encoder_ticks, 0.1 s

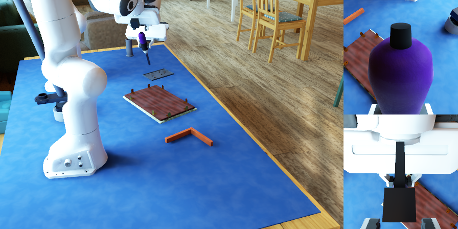R joints 33 -8 23 137 12 23 -14, 380 105 333, 23 41 -88, 87 -50 0, 46. L joints -36 -13 50 146 55 72 -140, 406 152 235, -35 -60 -72, -86 50 0, 32. Camera 60 -1442 758, 25 84 -49, 96 -29 -2
2419,1959,2310,3605,2189,2308,1887,46,1636,1902,2619,3704,2670,2868,455,32

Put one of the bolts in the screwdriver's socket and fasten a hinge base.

2419,1966,2312,3607,2186,2299,1889,46,1636,1901,2619,3703,2669,2870,456,0
